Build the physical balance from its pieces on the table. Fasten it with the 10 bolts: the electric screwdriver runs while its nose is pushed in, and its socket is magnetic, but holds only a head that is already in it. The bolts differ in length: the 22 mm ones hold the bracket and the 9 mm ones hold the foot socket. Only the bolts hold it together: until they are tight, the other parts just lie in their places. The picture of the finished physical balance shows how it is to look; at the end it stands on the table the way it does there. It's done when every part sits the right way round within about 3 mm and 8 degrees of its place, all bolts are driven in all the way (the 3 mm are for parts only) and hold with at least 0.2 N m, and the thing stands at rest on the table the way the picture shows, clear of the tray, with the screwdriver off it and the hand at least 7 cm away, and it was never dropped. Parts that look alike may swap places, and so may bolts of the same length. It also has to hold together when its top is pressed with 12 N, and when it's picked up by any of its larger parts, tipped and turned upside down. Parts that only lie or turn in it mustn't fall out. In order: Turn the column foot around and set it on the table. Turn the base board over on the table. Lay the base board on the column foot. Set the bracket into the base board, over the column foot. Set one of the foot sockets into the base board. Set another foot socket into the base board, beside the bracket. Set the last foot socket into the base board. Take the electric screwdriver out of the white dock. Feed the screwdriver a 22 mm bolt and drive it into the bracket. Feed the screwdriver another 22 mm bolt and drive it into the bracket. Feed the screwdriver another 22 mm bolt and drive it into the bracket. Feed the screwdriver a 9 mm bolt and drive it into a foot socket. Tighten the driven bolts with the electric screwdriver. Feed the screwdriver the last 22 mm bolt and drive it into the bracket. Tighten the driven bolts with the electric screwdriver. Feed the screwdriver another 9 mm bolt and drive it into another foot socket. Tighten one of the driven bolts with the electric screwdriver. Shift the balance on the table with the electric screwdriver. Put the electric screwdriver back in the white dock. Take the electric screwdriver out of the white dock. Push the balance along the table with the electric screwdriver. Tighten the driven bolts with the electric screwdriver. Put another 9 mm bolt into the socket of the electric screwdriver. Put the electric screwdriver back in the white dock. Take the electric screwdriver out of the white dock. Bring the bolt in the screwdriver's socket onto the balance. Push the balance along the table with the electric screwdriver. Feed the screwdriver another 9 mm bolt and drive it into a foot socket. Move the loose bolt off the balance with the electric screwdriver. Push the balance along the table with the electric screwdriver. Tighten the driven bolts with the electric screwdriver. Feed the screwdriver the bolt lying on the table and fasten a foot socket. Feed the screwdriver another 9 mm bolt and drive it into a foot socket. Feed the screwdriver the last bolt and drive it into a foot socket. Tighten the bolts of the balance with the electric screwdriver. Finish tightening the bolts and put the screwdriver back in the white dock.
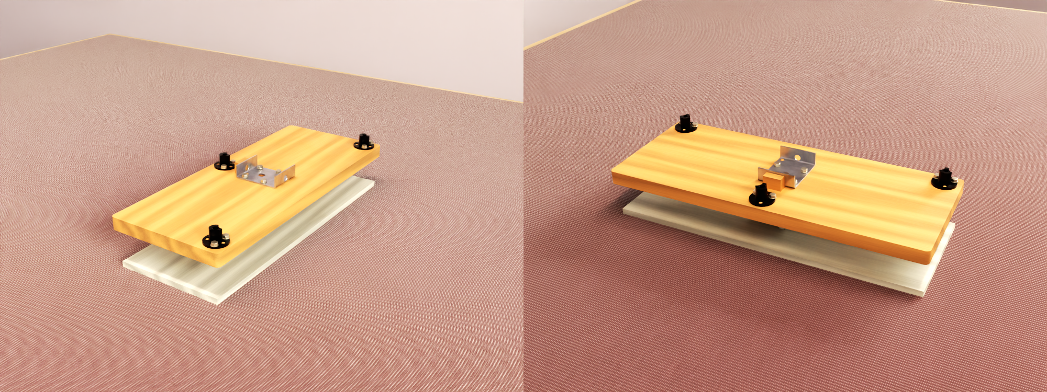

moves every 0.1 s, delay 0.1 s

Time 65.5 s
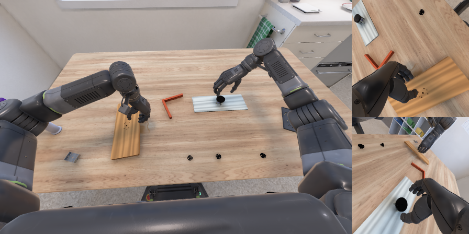C558 R566612359499600500403499477067t515506624i521588626m504587625r488588622l473587610e605574294 L456615320440580491421440488031t515476625i521430625m504430625r488429622l472427609e393568290 E497553

L509518499498500515500
L504519498499500509500
L499519498
L497516498500500501500
